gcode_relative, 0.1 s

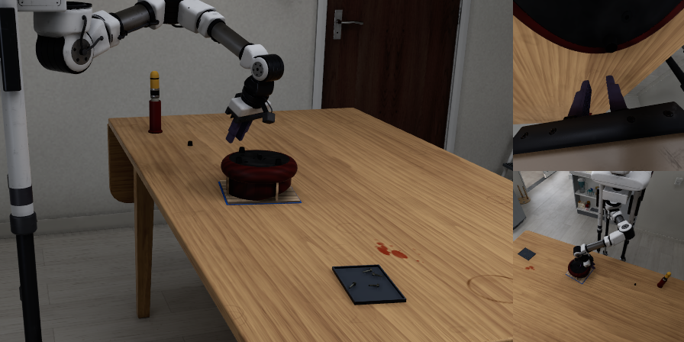R 667 -2 879, -22 43 -88, -89 -46 -1, 26. Base. Camera 100 -1758 1347, 32 90 -29, 94 -33 3

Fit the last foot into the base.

G91 G1 X-1.8 Y21.5 Z-3.7 A-1.5 B-0.6 C0.0 S25.8
